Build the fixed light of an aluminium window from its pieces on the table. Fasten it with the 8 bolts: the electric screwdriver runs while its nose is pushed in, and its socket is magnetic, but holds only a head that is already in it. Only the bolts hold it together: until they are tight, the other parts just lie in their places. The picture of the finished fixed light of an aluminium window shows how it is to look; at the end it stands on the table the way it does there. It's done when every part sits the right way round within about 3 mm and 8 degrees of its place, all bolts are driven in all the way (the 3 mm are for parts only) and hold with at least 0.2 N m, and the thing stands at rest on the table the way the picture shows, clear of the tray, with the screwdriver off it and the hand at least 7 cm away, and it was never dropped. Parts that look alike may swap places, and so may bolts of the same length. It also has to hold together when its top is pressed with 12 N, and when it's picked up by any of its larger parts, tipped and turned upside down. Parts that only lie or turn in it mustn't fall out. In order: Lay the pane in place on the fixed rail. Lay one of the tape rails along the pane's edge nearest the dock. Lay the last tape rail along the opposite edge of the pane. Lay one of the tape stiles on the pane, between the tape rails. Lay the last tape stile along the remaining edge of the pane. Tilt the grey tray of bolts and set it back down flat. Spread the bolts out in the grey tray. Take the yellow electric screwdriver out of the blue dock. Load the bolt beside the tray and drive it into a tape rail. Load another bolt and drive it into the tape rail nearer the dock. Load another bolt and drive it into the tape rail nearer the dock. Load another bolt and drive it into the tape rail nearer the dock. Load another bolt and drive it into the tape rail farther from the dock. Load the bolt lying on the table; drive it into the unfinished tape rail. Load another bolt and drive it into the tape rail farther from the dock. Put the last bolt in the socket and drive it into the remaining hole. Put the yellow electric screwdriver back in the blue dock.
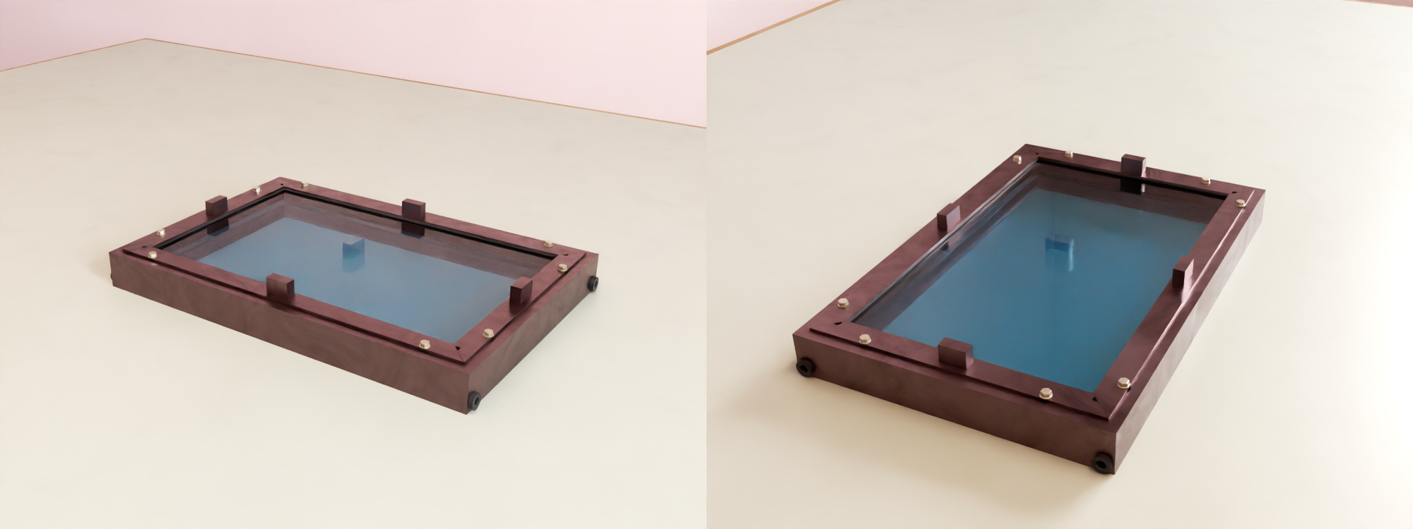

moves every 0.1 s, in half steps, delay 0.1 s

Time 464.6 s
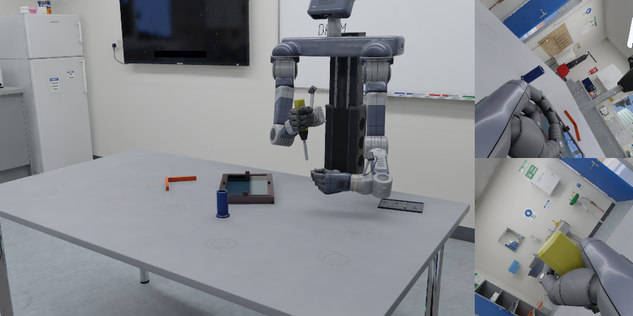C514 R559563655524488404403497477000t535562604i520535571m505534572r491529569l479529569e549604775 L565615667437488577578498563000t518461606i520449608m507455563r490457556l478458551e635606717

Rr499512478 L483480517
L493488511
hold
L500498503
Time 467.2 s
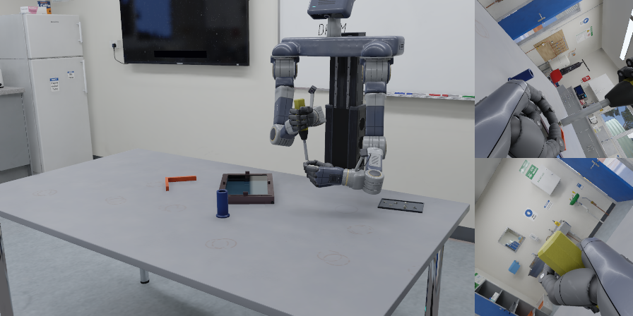C514 R560563655524488404403497477000t535562604i520536571m506534572r492529569l479529569e549604775 L560608669437480575577496564000t519461607i519449608m507455563r490457556l478458551e635608721

L495496504500500500500
L497496505
L497496505499500498500
L498496504497500497500
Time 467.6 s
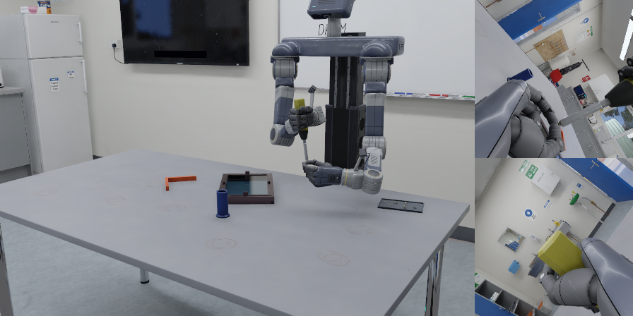C514 R559563655524488404403497477000t535562604i520536571m506534572r491529569l479529569e549604775 L560608669437480575577496564000t519461607i519449608m507455563r490457556l478458551e635608721

L500496503496500493500
L500496503493500488500
Rm499509481 L501496502491500486500
L504496502491500486500
